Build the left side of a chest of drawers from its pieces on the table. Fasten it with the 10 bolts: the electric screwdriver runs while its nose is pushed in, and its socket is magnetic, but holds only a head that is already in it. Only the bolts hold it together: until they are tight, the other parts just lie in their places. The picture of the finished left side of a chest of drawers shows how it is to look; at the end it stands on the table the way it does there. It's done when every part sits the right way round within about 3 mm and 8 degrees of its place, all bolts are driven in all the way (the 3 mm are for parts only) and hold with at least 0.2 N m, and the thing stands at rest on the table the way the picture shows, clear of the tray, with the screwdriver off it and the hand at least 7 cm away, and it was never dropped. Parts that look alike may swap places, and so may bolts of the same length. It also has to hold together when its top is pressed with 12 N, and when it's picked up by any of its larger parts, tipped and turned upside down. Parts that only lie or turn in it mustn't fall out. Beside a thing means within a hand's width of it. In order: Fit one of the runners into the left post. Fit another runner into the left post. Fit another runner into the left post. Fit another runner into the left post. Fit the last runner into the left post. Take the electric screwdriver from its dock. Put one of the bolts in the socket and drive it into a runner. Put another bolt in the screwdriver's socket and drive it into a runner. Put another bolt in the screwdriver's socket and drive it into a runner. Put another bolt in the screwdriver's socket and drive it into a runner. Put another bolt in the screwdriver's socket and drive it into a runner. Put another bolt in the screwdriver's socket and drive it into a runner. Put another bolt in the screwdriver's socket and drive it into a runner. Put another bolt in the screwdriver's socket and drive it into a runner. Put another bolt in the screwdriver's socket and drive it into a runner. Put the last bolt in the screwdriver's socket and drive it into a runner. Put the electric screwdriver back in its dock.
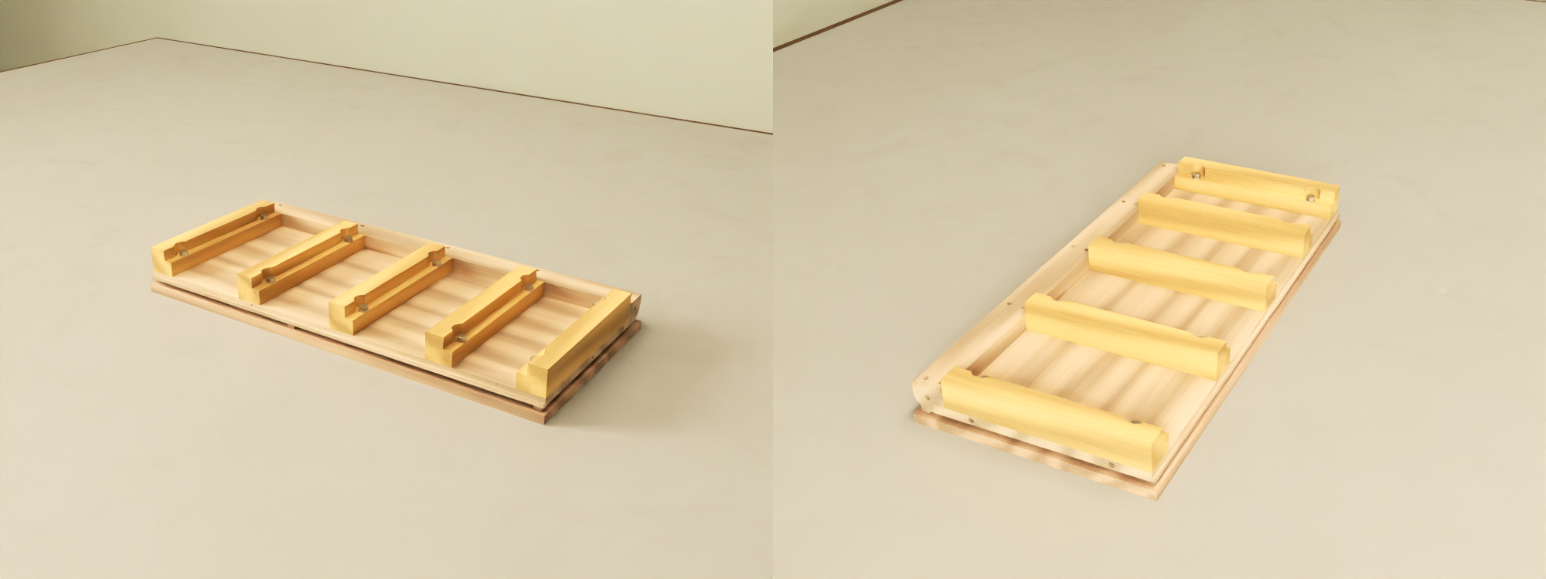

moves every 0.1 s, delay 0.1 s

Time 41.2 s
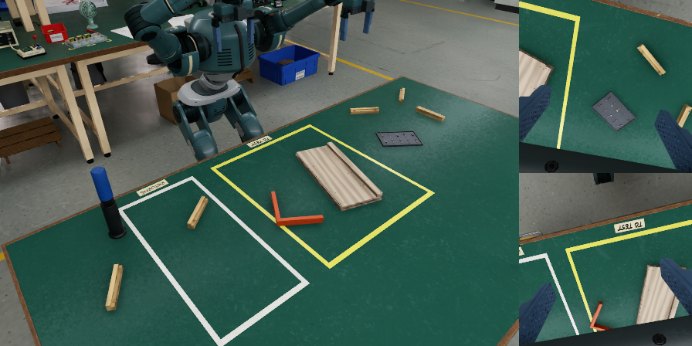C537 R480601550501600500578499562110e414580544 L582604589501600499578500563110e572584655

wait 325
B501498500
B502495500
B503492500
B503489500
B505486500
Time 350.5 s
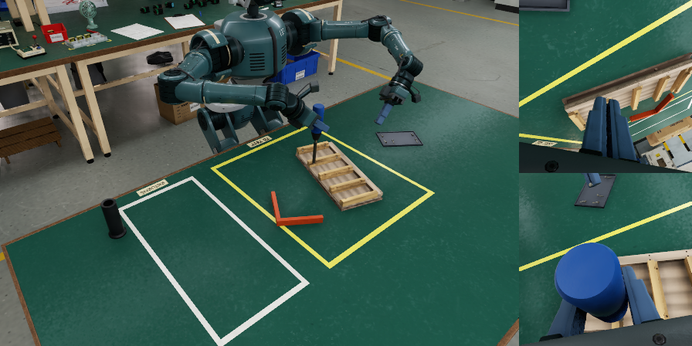C537 R549653517568564535547499412035e438616511 L600664541447570452523457413002e618616641

L481493481507475535500
L483493483508479532500
L485494486508484529500
L489496490505489521500
R501506501 L494499495503494513500
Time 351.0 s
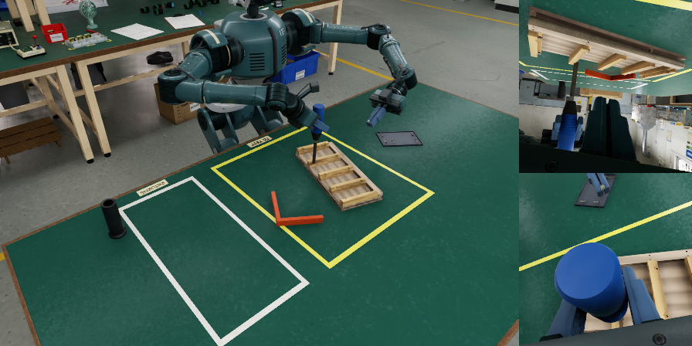C537 R549653517568564535547499412035e438616511 L591661533434543438567495426002e618624640

L497499498502497506500
R500505500
R500505500 L500500500500500500500
hold
hold
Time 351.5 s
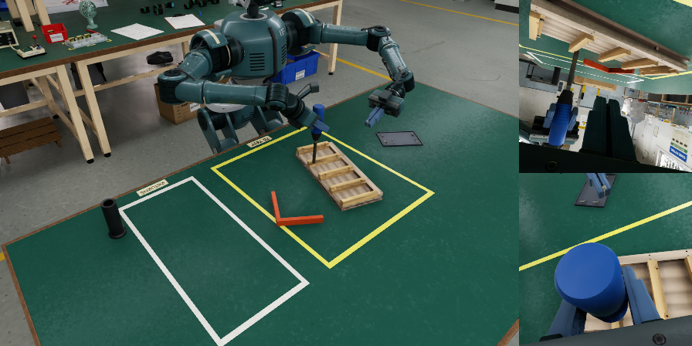C537 R549653517568564535547499412035e438616511 L590661533434541437569501428002e618624640

hold
hold
hold
hold
hold
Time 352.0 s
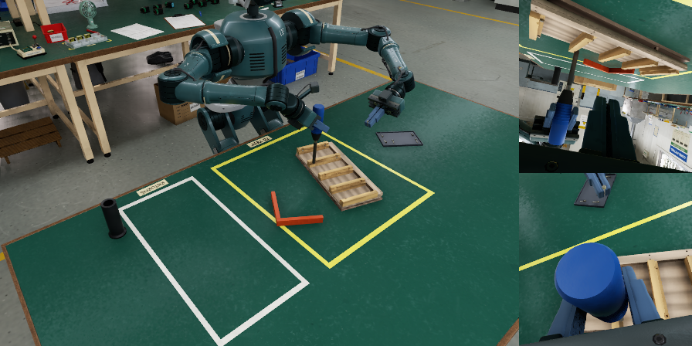C537 R549653517568564535547499412035e438616511 L590661533434541437569500428002e618624640

R500505500
hold
hold
hold
hold
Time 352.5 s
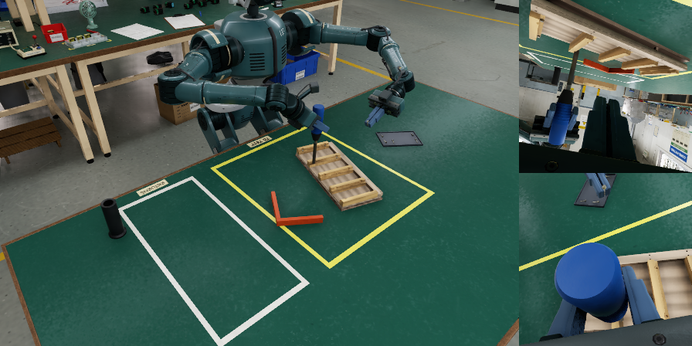C537 R549653517568564535547499412035e438616511 L590661533434541437569500428002e618624640

R500505500
hold
R500506500
hold
hold
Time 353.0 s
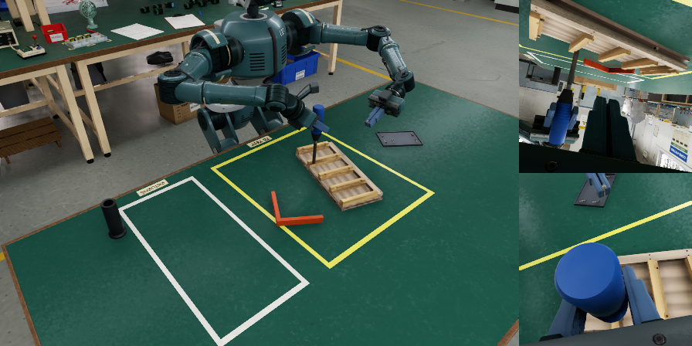C537 R549654517568564535547499412035e438617511 L590661533434541437569500428002e618624640

hold
hold
hold
R500505501
hold
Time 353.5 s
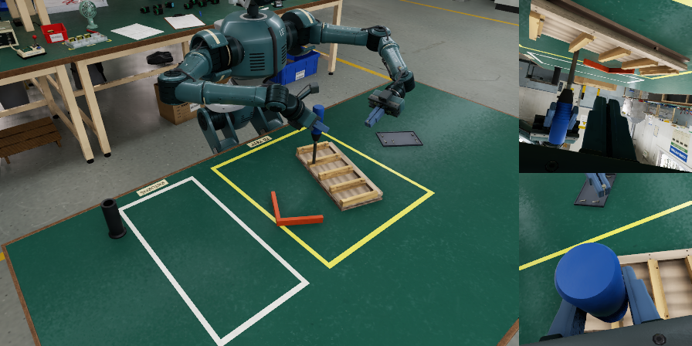C537 R549654517568564535547499412035e438617511 L590661533434541437569500428002e618624640

hold
R500505500
hold
hold
hold
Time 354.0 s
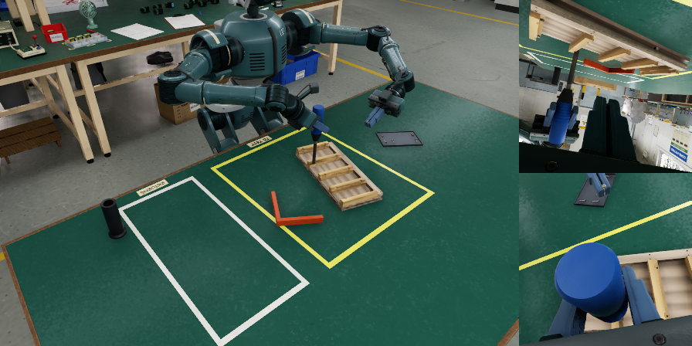C537 R549654517568564535547499412035e438617511 L590661533434541437569500428002e618624640

R500505500
hold
hold
hold
hold
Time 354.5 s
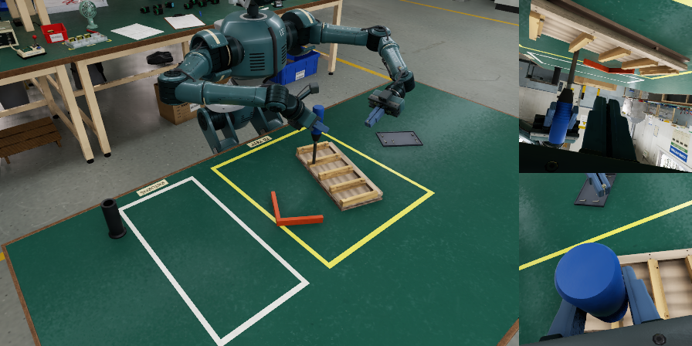C537 R549654517568564535547499412035e438617511 L590661533434541437569500428002e618624640

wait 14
R500503500
R501500500
R501498498502500501500
R503498494505500502500
R504499490508500503500
R505499489509500503500 L500500500
